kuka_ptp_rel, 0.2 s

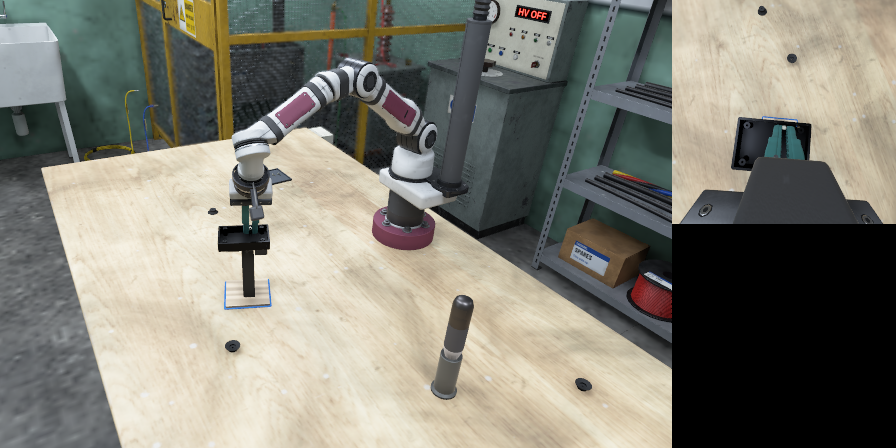R joints -14 48 64 -49 98 102, 466 37 163, -13 -37 -92, -93 37 -2, 6. Camera 830 913 728, -48 -72 -50, -85 52 6

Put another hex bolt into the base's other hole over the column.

PTP_REL {A1 0.06, A2 0.56, A3 -0.91, A4 -0.19, A5 0.93, A6 -0.50}
